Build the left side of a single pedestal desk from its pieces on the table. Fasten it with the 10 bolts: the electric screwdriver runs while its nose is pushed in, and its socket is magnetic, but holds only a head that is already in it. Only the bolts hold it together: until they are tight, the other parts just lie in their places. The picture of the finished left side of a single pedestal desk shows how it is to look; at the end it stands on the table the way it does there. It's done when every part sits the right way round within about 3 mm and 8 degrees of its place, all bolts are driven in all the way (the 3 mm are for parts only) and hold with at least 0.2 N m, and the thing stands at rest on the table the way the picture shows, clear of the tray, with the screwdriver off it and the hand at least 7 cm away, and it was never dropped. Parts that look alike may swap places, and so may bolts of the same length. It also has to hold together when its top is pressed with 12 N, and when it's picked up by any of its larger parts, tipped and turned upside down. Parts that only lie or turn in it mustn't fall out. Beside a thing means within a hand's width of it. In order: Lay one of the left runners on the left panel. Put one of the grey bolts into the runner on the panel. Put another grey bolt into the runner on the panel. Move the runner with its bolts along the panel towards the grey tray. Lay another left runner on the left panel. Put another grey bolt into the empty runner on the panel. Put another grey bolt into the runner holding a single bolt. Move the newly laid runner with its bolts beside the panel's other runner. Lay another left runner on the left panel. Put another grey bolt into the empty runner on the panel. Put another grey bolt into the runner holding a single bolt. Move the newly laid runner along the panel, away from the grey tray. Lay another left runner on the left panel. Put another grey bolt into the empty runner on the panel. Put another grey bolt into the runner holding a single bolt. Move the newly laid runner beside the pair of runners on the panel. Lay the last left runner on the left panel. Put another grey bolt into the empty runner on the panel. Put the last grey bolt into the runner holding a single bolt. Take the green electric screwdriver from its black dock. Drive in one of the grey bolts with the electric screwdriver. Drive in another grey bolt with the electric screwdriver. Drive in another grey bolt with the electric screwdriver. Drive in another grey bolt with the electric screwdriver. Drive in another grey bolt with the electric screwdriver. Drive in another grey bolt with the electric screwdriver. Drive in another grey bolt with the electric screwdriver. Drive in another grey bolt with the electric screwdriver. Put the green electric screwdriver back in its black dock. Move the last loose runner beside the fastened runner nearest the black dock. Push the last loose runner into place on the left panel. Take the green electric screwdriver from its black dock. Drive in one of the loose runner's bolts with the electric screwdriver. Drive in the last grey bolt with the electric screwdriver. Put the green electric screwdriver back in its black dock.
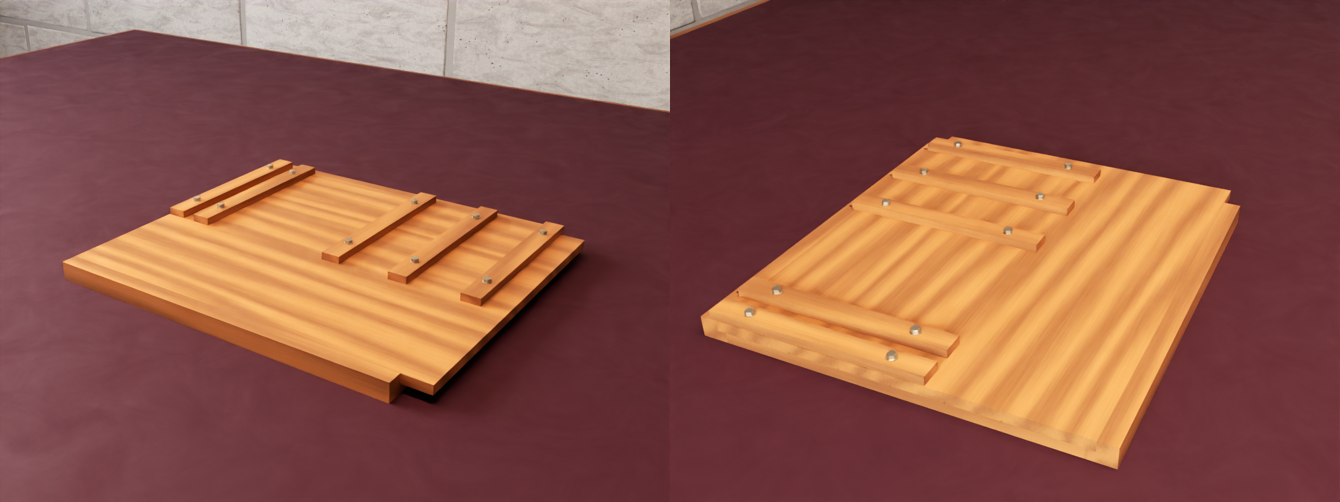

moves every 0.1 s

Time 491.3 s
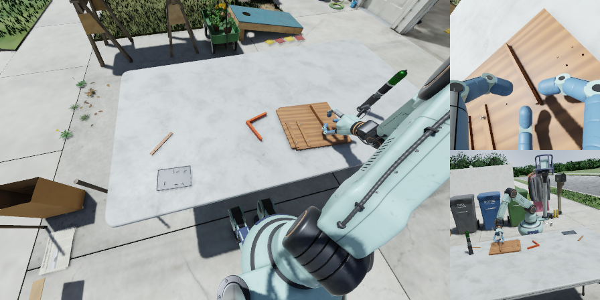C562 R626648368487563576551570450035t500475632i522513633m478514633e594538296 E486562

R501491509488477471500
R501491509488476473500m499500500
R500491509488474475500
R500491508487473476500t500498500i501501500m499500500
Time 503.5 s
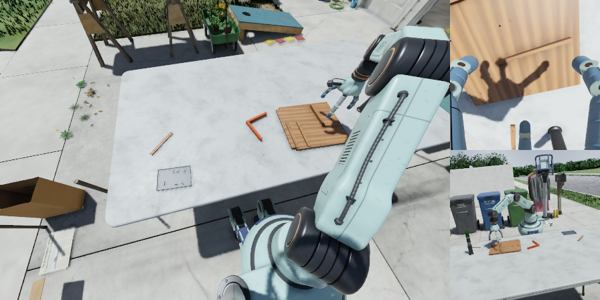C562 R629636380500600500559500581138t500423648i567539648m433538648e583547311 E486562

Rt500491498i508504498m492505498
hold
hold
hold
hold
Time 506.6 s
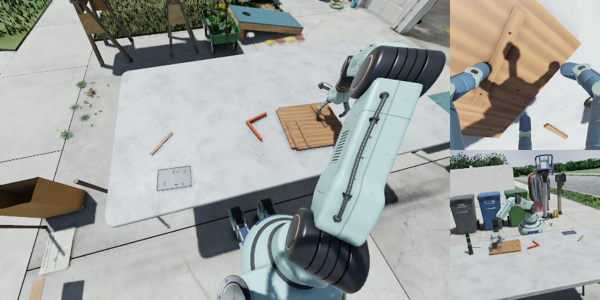C562 R634650387523597505595476521099t500442646i550529647m450529647e581552315 E486562

R498481499
R499474500
R500475501
R500487500
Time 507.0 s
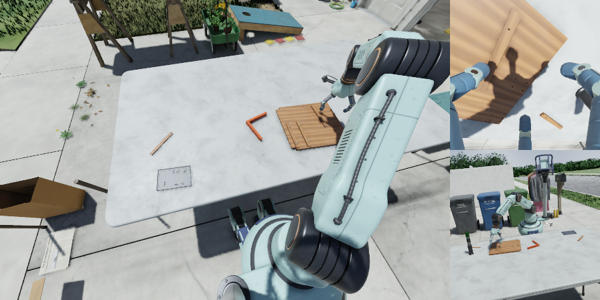C562 R634640387524597506595476521099t500442646i550529647m450529647e579547313 E486562

hold
hold
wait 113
Rt500497501i502501501m497501501
Rt500490502i508505501m491505501
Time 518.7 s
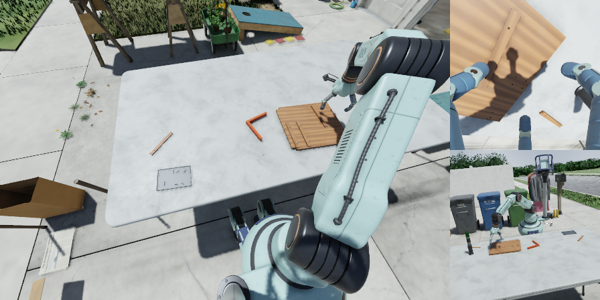C562 R634640387524597505595476521104t500440647i552530647m448530647e579547313 E486562

Rt500483501i515509501m485509501
Rt500480499i517510499m483510499
Rt500488499i512507499
Rt500493499i506503499m494503499
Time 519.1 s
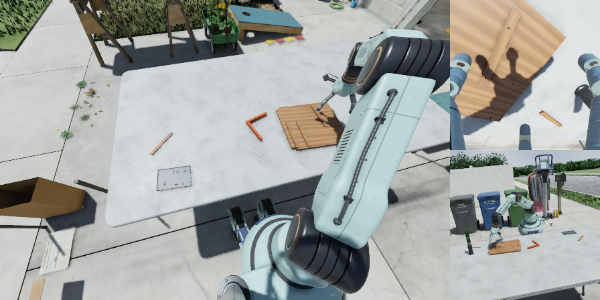C562 R634640387524597505595476521142t500419647i570541647m431540647e579547313 E486562

Rt500498500
hold
hold
hold
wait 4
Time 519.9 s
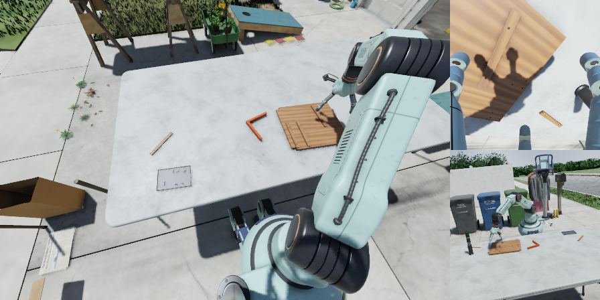C562 R634640387524597505595476521142t500417647i571541647m429541647e579547313 E486562

R497500499500498500500
R492500497499494500500
R484501493497488500500t500503500i497499501m503499501
R475503488495481500500t500511503i487493505m513493505
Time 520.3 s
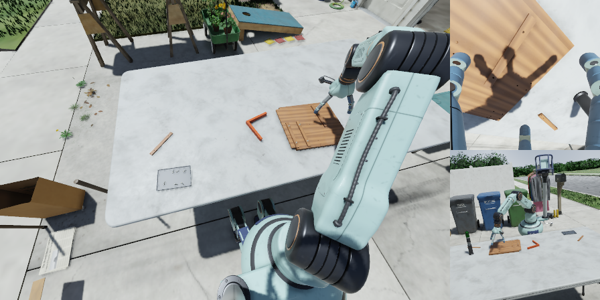C562 R629640384523597506591477535142t500420647i569540647m431540647e577544312 E486562

R466503485493474500500t500519504i476486506m524486506
R458504481492468500500t500528504i463478503m538478503
R454504479492464500500
R452503479491463500500t500521499i472484495m528484495
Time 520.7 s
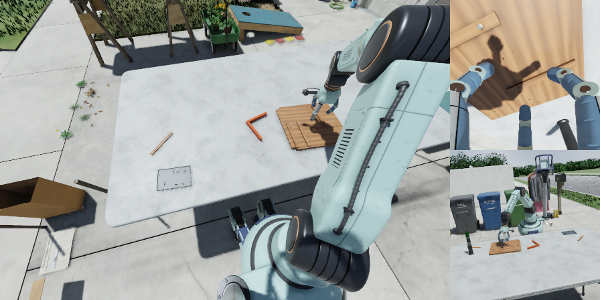C562 R610642376521598505562483576068t500449652i533519652m468519652e568535307 E486562

R452503479491463500500t500512496i487493493m513493493
R453504479492463500500t500482495i528516496m471517496
R453504479492463501500t500480496i531518498m469518498
R454504479492464501500
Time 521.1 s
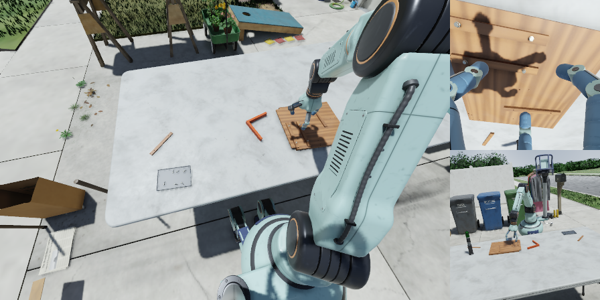C562 R589643367518598505510493599101t500439647i549529648m451529648e558527301 E486562

R453504479492463501500t500501499i506503498m495503498
R453504479493463501500t500503500
R453504478493463501500t500507500i496498500m504498500
R453503479494463501500t500504500i498499500m501499500
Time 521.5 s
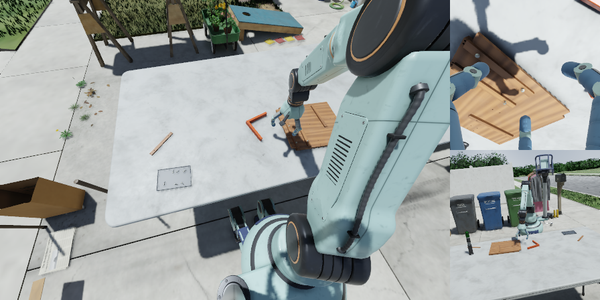C562 R568645357515599504455504589099t500443647i551529647m450529647e550522295 E486562

R452504479494463501500t500511500i489494500m511493500
R453504479494464501500t500520498i475486497m524486497
R453504479494463501500t500521497i474485496m526485496
R453504479494462501500t500531491i463479485m536479485
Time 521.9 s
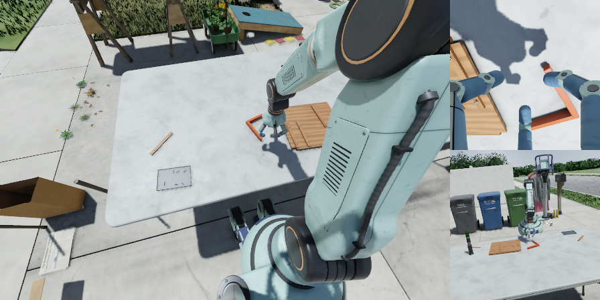C562 R547647348513599503414510549048t500465644i526515644m474515644e543519290 E486562

R452504479495462501500t500495501i508504501m492504501
R453504480495464501500i517510505
R453504479495464501500t500490499i515508498m486508498
R453504478495463502500t500498496i506503497m495504497
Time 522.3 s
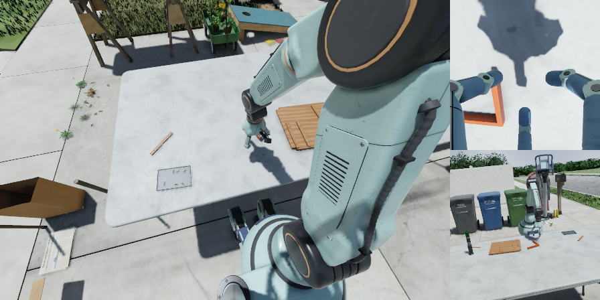C562 R526648338511599503401511494059t500461643i532518642m468518642e536517287 E486562

R453504478496462502500t500502494i499500494m501500494
R453504478496463502500t500503496i500501500m499500500
R453504478496463502500t500507498i491495498m508495498
R453504479496463502500t500515496i481489493m519489493
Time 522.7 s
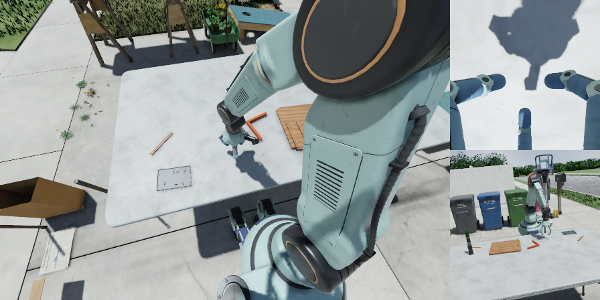C562 R505650329508600502420507440049t500467638i528516639m472516639e529517285 E486562

R453504480497463502500t500515495i481488491m520489491
R453504480497463502500t500517491i479488486m521488486
R453504479497462502500t500511491i487492485m513492485
R452504479498462502500t500504493i497498494m503498494
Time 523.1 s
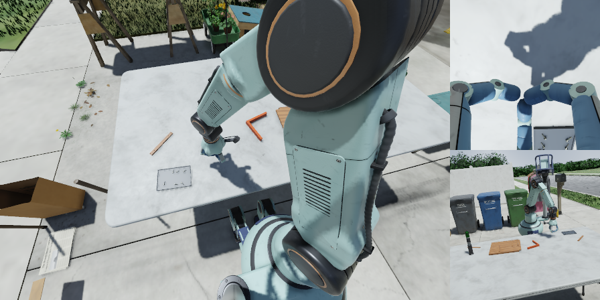C562 R484652319505600502466503406004t500486628i508502625m492503625e521519284 E486562

R452504479498462502500t500501497i499501499m501500499
R452504479498462502500t500493506i510508509m490507509
R453504480498464503500t500497506i506505508m494504508
R454505481498465503500t500501503i502502504m498501504
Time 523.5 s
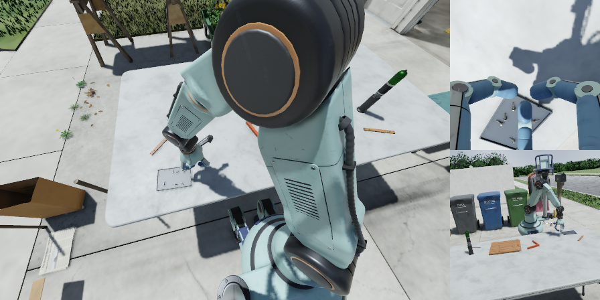C562 R463653310502600501523501403017t500482632i514508632m486508632e511523282 E486562

R458505483499468502500t500506498i494497497m506497497
R467505486499474502500t500510495i488493492m511493492
R476504490499481502500t500505497i493496496m506496496
R487504494500489502500t500497503i505502504m496503504
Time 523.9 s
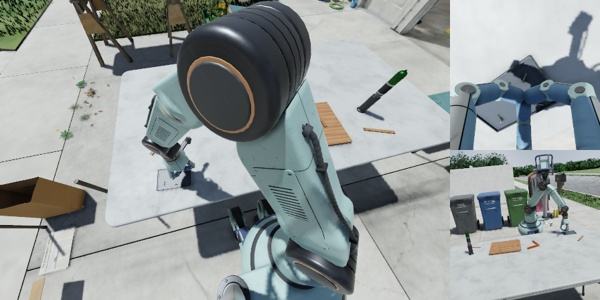C562 R450656305500600500556500417001t500490628i507504628m492503628e502527281 E486562

R494503497500495501500
Ri505503504
Rt500499501
Rm499500501
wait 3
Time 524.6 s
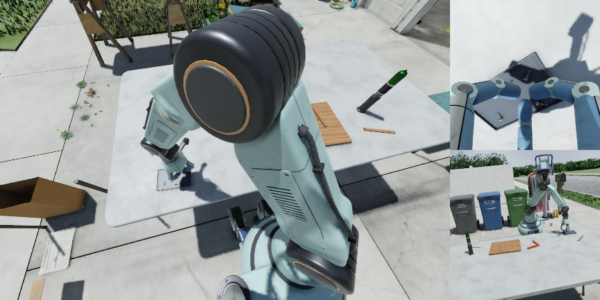C562 R449656304499600500558500418013t500485632i512507632m488507633e501528281 E486562

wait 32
R500501500
R501504501500499500500
R502507503
R502512504500498500500
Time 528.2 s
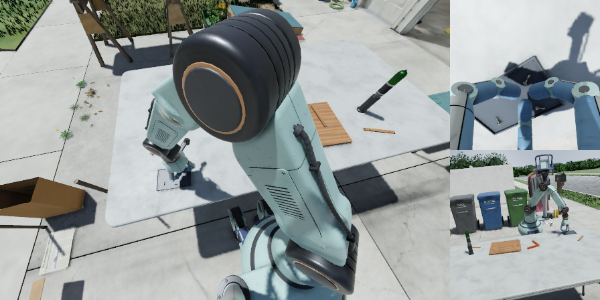C562 R450658305500600500559500419013t500485632i512507632m488507633e501529282 E486562

R501513503
R501511502
R501507501
hold
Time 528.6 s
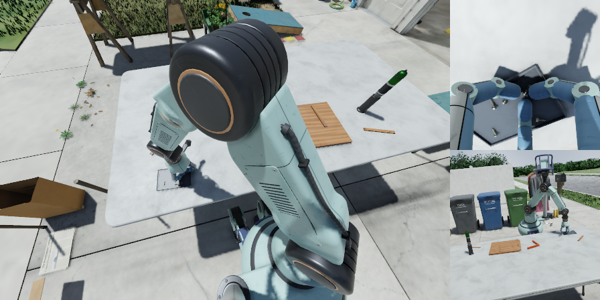C562 R450663306500600500560500420013t500485632i512507632m488507633e499531284 E486562

R500500500
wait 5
Rt500502500i498499500m502499500
Rt500505500i496498500m504497500
Ri496498500m504497500
Rt500505500i496498500m504497500
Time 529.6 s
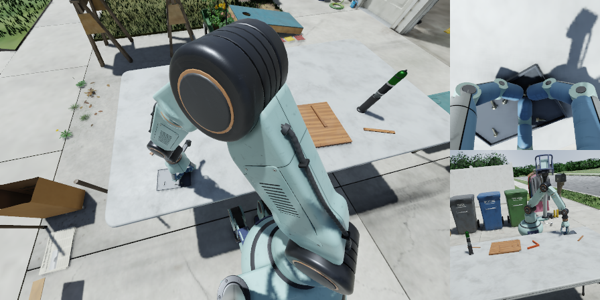C562 R450663306499600500560500420005t500490632i510505633m491505633e499531284 E486562

Rt500505500i496498500m505498500
Rt500505500i496498500m505498500
Rt500500499i499500500m501499499
Rt500502497i497498497m504497496
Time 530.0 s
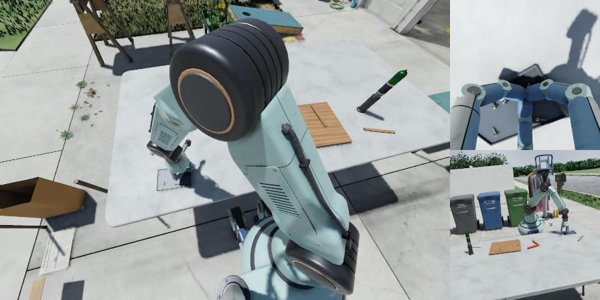C562 R450662306499600500560500420001t500492634i507504633m493504634e499531284 E486562

R500502500t500503496i496497496m506497494
Rt500504498
Ri496498497m505497496
hold
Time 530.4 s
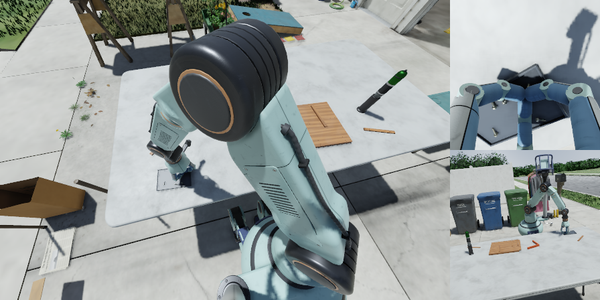C562 R450663306499600500560500420001t500492633i507504632m493504633e499531284 E486562

hold
hold
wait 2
Ri496498498
hold
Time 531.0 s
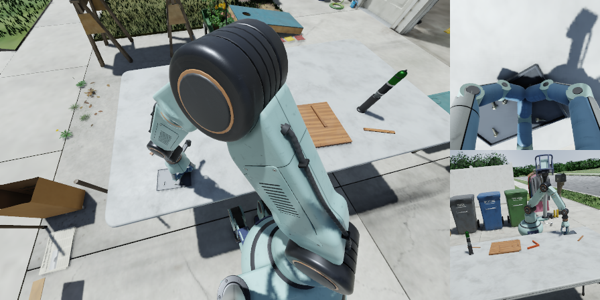C562 R450663306499600500560500420001t500492633i507504632m493504633e499531284 E486562

Rt500504497
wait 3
Rm506497496
Ri497498498
hold
R500501499
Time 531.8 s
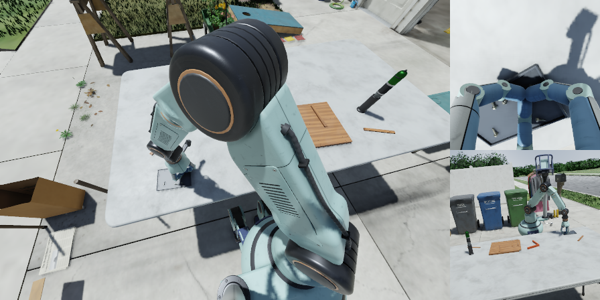C562 R450663306499600500560500420001t500492633i507504632m493504633e499531284 E486562

R500501497
R499501496t500503498i498498499m504498497
R499501496t500501499i499499499m501499499
Rt500499500i501501500m499501500
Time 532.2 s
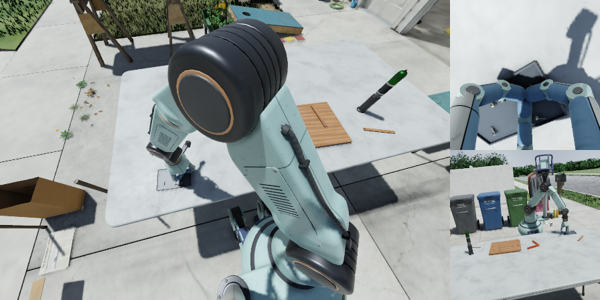C562 R450663304499600500560500420001t500492633i507504632m493504633e499531283 E486562

Rt500497500i502501500m498501500
Rm498501500
hold
Rt500498500i503502501m498501500
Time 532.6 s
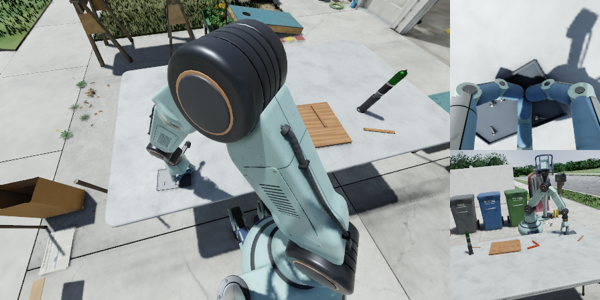C562 R450663304499600500560500420005t500489633i509505631m491505633e499531283 E486562

R500501500t500499500
Ri503502501
R500502500
hold
R500502500
Ri502502502
